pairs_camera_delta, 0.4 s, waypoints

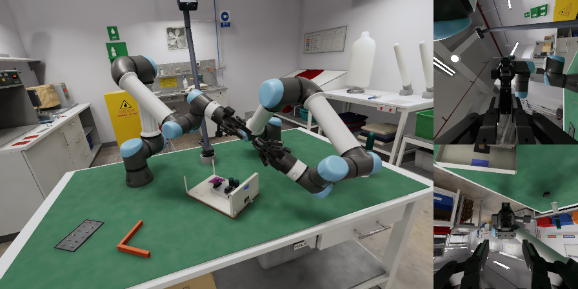R 113 -48 856, 76 59 -27, 55 -36 75, 56. L 174 0 833, -76 -59 27, -35 73 59, 16. Camera 1360, -8 -92 -38

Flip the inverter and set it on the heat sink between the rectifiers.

R: position x=+31 y=+24 z=-11 rotation rx=-0.1 ry=+0.0 rz=-0.1 | L: position x=-2 y=-1 z=+1 rotation rx=-0.1 ry=+0.0 rz=-0.1 grip=-16
